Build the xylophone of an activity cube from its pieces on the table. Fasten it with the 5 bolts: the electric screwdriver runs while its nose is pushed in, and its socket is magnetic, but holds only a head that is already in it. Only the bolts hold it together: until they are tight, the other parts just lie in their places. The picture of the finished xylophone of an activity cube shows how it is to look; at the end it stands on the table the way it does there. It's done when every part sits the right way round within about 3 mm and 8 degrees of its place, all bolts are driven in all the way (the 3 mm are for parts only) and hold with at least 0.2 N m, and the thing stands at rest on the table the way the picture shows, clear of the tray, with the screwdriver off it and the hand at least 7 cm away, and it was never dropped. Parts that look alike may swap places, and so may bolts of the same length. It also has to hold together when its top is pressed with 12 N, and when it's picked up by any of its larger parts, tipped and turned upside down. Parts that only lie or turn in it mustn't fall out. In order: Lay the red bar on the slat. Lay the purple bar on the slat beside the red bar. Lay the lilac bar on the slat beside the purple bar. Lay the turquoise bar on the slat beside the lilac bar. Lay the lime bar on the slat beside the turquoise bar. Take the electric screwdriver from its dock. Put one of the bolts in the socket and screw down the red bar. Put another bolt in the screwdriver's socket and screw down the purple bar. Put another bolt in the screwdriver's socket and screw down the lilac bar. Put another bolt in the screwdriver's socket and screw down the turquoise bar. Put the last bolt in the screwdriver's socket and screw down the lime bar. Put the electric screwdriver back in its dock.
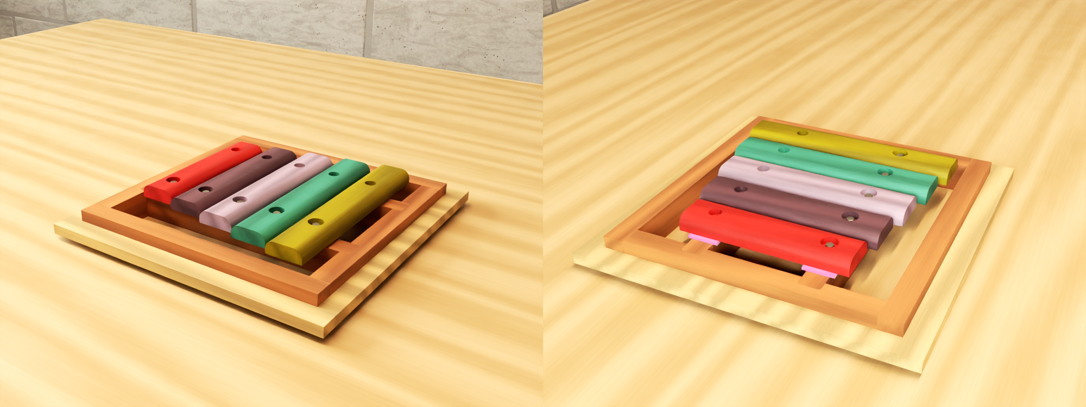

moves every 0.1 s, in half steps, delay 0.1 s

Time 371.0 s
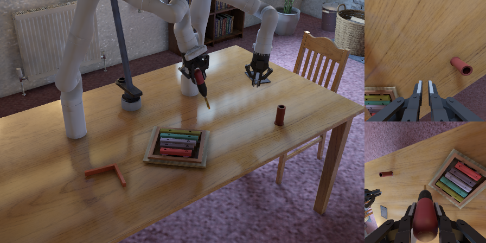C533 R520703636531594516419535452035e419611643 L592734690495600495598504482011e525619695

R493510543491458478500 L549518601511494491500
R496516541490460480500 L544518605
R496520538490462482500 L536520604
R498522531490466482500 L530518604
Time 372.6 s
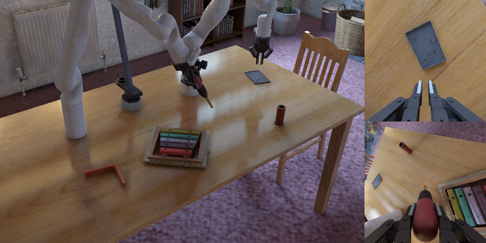C533 R520715650543587523462540417035e414610641 L609748777499600500599501485011e569622725

L502508551
L503504534
L501504523
L502502511
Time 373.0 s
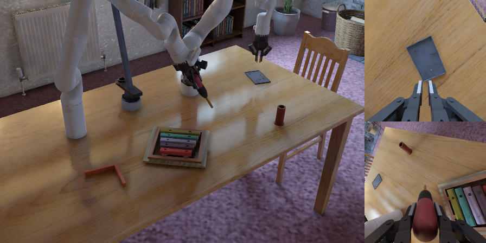C533 R520715650543587523462540417035e415610641 L609750788499600500599501485011e575625733

hold
hold
hold
hold
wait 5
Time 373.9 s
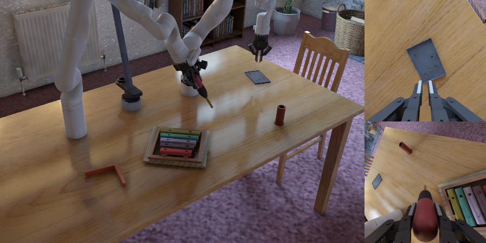C533 R520715650543587523462540417035e415610641 L609750788500600500599500485011e575625733

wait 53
L502506499
L504516499
L507526499500508500500e520516498
L509530498500518500500
L507526496500532500500
